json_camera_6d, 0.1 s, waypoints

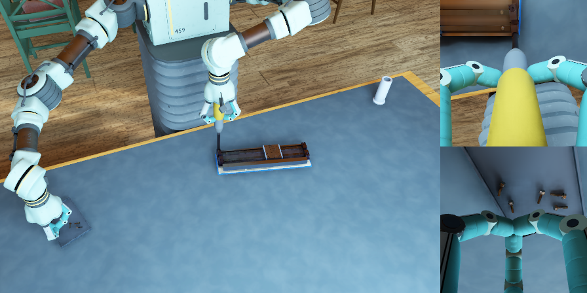R -467 237 1082, 0 68 73, 97 18 -17, 0, tips 0 -7 132, 6 2 133, -5 3 133. L -2 -89 1185, 0 68 73, -80 44 -40, 23, tips 0 23 133, 14 -12 132, -16 -6 132. Base. Camera 986, 0 -68 -73
{"right": {"position": [-0.467, 0.237, 1.082], "rotation": [0.243, -0.710, 0.661, 0.970, 0.177, -0.166], "gripper": 0.000, "thumb": [0.000, -0.007, 0.132], "index": [0.006, 0.002, 0.133], "middle": [-0.005, 0.003, 0.133]}, "left": {"position": [-0.002, -0.089, 1.185], "rotation": [0.593, 0.589, -0.548, -0.805, 0.435, -0.403], "gripper": 0.023, "thumb": [0.000, 0.023, 0.133], "index": [0.014, -0.012, 0.132], "middle": [-0.016, -0.006, 0.132]}, "base": [0.000, 0.000, 0.000]}

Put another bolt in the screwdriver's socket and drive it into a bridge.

{"right": {"position": [-0.467, 0.237, 1.082], "rotation": [0.249, -0.706, 0.663, 0.968, 0.183, -0.169], "gripper": 0.007, "thumb": [0.000, 0.004, 0.123], "index": [-0.012, -0.008, 0.116], "middle": [0.014, -0.007, 0.116]}, "left": {"position": [-0.003, -0.090, 1.185], "rotation": [0.594, 0.589, -0.548, -0.804, 0.435, -0.404], "gripper": 0.009, "thumb": [0.000, 0.009, 0.122], "index": [-0.005, 0.003, 0.113], "middle": [0.001, 0.003, 0.118]}, "base": [0.000, 0.000, 0.000]}
